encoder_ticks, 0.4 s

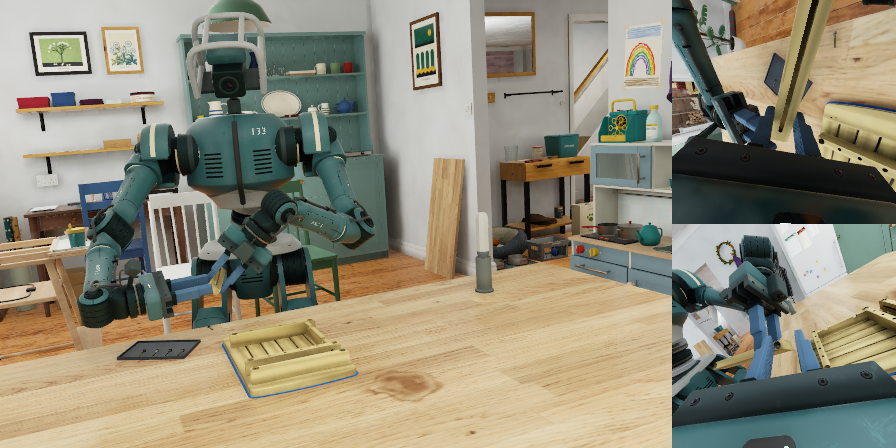R joints 56 17 -56 30 -35 98 -91, 527 -76 147, -29 96 5, 91 29 -29, 30. L joints 43 12 -41 87 69 -80 47, 485 -54 139, 0 -70 -71, 0 71 -70, 27. Torso joints 384. Base. Camera 1741 74 447, -98 11 -16, 12 99 -8
2682,2241,1408,2392,1652,3166,1016,30,2542,2179,1579,3036,2833,1138,2584,27,384,0,0,2048

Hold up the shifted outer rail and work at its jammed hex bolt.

2684,2233,1406,2378,1650,3169,1011,30,2542,2179,1579,3036,2834,1138,2583,0,384,0,0,2048
